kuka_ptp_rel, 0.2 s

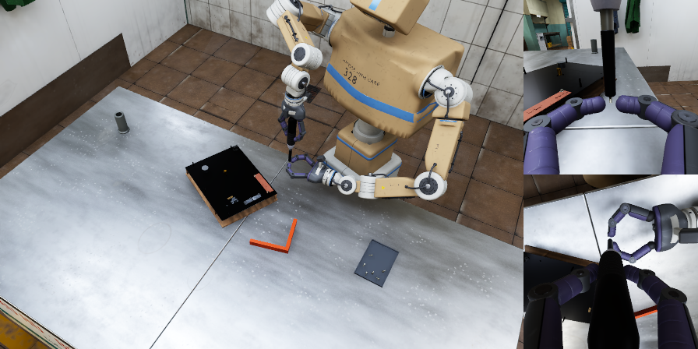R joints 126 -4 -113 84 -67 35 83, 400 -50 215, 2 1 -100, -9 100 1, 22, tips 0 -19 145, 0 19 146. L joints 38 26 -81 88 7 15 131, 402 -53 78, 34 -94 -3, -94 -34 0, 10, tips 0 13 130, 0 -13 131. Torso joints 448. Base. Camera 1196 727 1270, -43 -50 -75, -76 65 0

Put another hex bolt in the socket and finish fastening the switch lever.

R: PTP_REL {A1 0.52, A2 -0.03, A3 0.18, A4 -0.21, A5 -0.32, A6 0.58, A7 -0.21}
R: GRIP(6.9)
L: PTP_REL {A1 -0.05, A2 0.15, A3 0.01, A4 0.09, A5 0.01, A6 0.07, A7 -0.02}
L: GRIP(9.4)
